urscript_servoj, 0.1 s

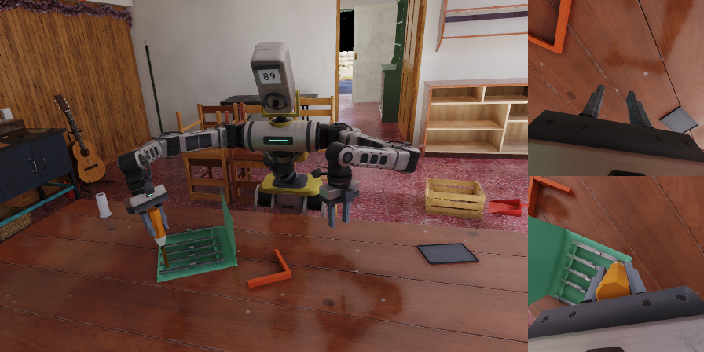R joints 97 34 -90 50 -73 87 131, 606 -254 926, 10 29 -95, 91 -42 -3, 33. L joints 83 52 -70 101 -92 106 -89, 448 257 910, 0 1 -100, -69 72 1, 40. Torso joints 306. Base. Camera 1347 304 1417, -89 -27 -37, -26 96 -6
servoj([1.6914, 0.5984, -1.5663, 0.8718, -1.2814, 1.5154, 2.2863]) # right
rq_move(180) # right
servoj([1.4475, 0.9158, -1.2133, 1.7609, -1.6022, 1.8449, -1.5510]) # left
rq_move(162) # left
set_torso([0.306])
set_base([0.000, 0.000, 0.0000])

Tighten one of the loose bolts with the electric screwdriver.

servoj([1.7011, 0.5867, -1.5855, 0.8347, -1.3182, 1.5085, 2.2829]) # right
rq_move(203) # right
servoj([1.4473, 0.9168, -1.2130, 1.7620, -1.6020, 1.8445, -1.5508]) # left
